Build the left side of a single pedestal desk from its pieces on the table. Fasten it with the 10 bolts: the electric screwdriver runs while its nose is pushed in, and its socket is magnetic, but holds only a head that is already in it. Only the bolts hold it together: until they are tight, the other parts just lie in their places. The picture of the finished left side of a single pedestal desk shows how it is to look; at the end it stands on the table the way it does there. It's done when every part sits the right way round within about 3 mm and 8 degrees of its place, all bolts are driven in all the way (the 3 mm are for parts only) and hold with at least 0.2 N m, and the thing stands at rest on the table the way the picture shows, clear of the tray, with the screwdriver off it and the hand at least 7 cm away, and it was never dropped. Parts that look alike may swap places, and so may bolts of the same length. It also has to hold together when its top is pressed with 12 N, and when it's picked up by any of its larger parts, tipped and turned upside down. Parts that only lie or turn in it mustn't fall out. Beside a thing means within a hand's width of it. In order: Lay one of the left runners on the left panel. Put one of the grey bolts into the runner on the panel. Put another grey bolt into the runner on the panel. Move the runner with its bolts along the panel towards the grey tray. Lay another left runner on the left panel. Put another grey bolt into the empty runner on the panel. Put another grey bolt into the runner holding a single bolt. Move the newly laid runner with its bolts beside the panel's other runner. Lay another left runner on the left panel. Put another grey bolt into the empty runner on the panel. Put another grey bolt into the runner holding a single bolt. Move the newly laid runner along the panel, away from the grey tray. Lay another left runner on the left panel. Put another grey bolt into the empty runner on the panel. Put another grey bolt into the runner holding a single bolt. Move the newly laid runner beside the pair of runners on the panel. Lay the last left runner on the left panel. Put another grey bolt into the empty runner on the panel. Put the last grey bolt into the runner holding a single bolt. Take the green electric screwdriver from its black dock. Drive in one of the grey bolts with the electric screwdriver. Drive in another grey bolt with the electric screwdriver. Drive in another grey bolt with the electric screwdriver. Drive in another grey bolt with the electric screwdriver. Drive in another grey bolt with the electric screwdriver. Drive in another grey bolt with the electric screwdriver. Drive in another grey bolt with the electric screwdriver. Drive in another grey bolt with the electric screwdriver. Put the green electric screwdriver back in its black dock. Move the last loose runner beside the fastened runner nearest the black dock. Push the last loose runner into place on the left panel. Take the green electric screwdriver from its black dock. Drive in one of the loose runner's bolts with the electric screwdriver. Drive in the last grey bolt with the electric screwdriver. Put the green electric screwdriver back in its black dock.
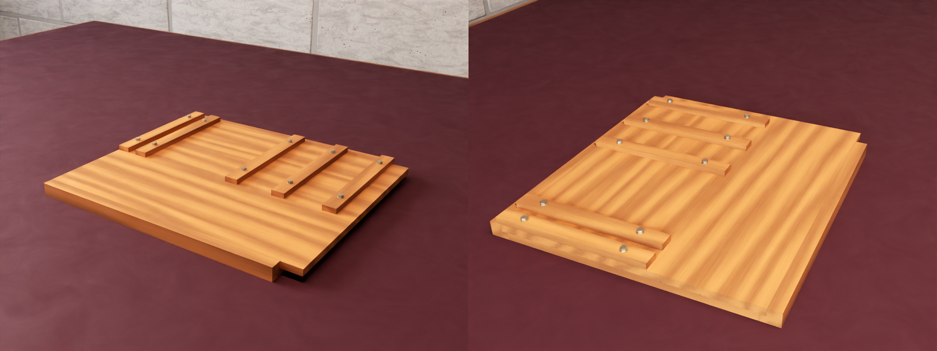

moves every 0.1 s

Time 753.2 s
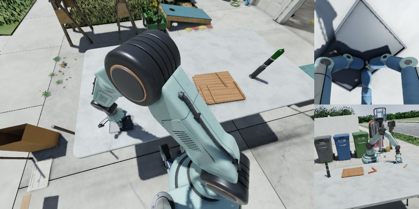C562 R438663304500600500464500593013t500486633i513507633m488507632e492536283 E486562

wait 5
Rt500501500i498499500m501500501
Rt500505500i495497500m504498501
Rm504498500
Rt500505500i495497500m505498500
R500502499t500505500i495497500m505498500
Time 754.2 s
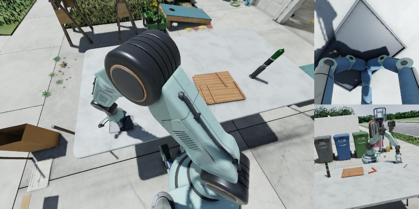C562 R438663304500600500464500593003t500491633i508505633m491505633e492536283 E486562

Rt500500499i499500500m501500500
Rt500501498i497498497m503498497
Rt500502497i496497496m504497496
R500502500t500503498i496498497
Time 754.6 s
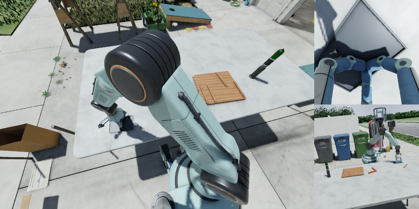C562 R438664304500600500464500593001t500491632i507504632m493504632e492536283 E486562

Ri497498498m503498498
hold
hold
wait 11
R500499500
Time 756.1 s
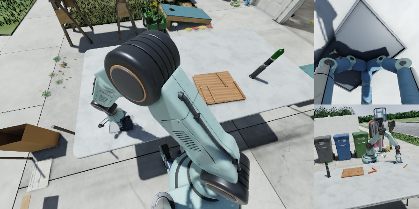C562 R438664304500600500464500593001t500491632i507504632m493504632e492536283 E486562

R500497500
R500491502500499500500
R500485504500496500500
R500484506500487500500
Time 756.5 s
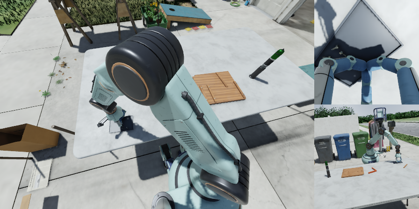C562 R438660305500600500461500592001t500491632i507504632m493504632e494535282 E486562

R500488508500478500500
R499494508500471500500
R499498506500466500500
R500499505500463500500m503497498
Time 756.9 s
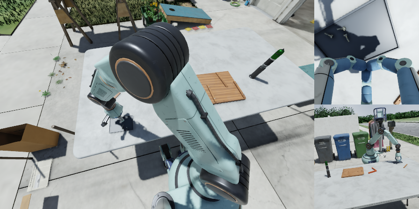C562 R437657308500600500427500568001t500491632i507504632m493504632e495534283 E486562

R500500505500462500500
R499500506500462500500
R499500506501463500500
R499500506501463500500
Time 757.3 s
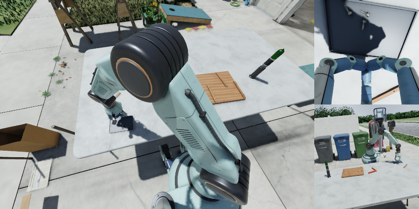C562 R437656311500600500402500517001t500491632i507504632m493504632e495534284 E486562

R500500505500462500500i497497498m503498498
R500500506500462500500
R499500506500463500500
R499500506500463500500
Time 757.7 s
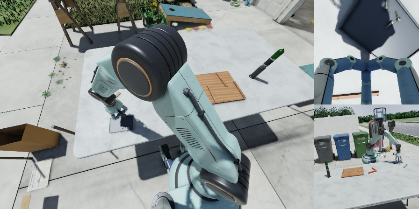C562 R437656313500600500408500461001t500491632i507503632m493504632e495535285 E486562

R499500506501462500500
R499500505501462501500
R499500505500463501500
R500500506500463500500
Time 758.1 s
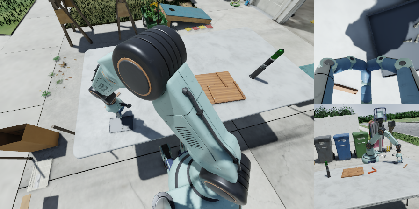C562 R436656316500600500444500417001t500491632i507503632m492504632e495536286 E486562

R500500506500462500500
R500500505500462500500
R500500505501463500500
R499500506501463500500
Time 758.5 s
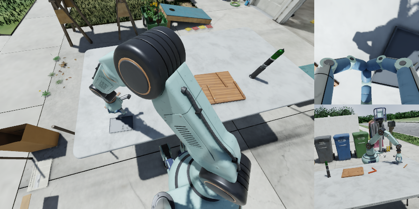C562 R436656318500600500498500400001t500491632i507503632m492504632e495537287 E486562

R499501506500462500500
R499503507500467500500
R499505508500472500500
R499508507500481500500
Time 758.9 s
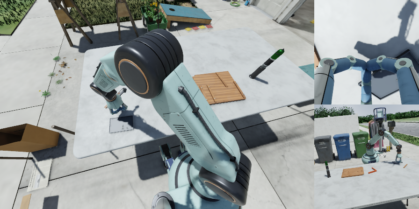C562 R436658321500600500548500412001t500491632i507503632m492504632e494539288 E486562

R499512506501490501500
R500513504
R501511501
R500509500500500500500
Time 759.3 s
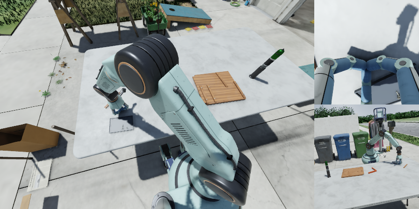C562 R436663323500600500555501417001t500491632i507503632m492504632e492542290 E486562

R500506500
R500503500
Ri498497498
hold
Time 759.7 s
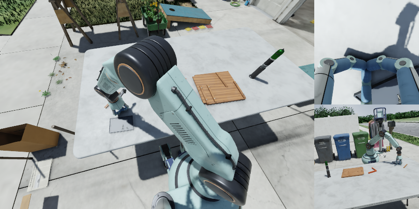C562 R436664323500600500555501417001t500491632i507503632m493504632e492543291 E486562

hold
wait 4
Rt500506496i494495494m507496494
Rt500512491i486491487m514492487
Rt500517486i480488479m520488479
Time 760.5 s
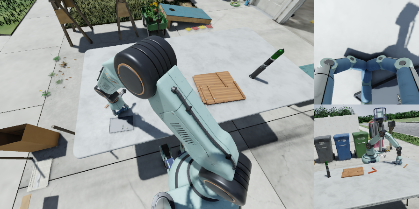C562 R436664323500600500555500417000t500492632i507503632m493504632e492543290 E486562

hold
Rt500510493i487492489m513492489
Rt500501500i498499499m502499499
Rt500497501i502502501m498502501
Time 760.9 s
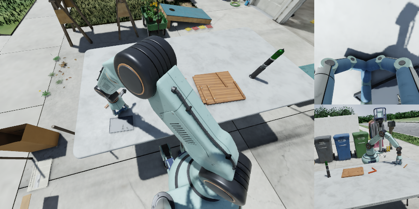C562 R436664323500600500555500417000t500492632i507502631m492503632e492543290 E486562

Rt500497500m498502500
hold
hold
Rt500497500i503502500m498501500
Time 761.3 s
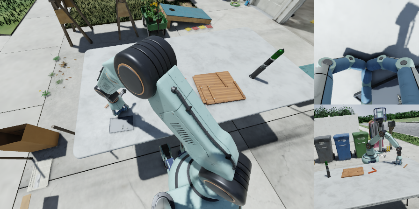C562 R436664323500600500555500417004t500489632i508504632m491505632e492543291 E486562

R500499500i504502500m498501500
R499496500499504499500m498501500
R499492501497512499500t500499500i502502500
R498491502495521499500t500499501i501501501m499501501
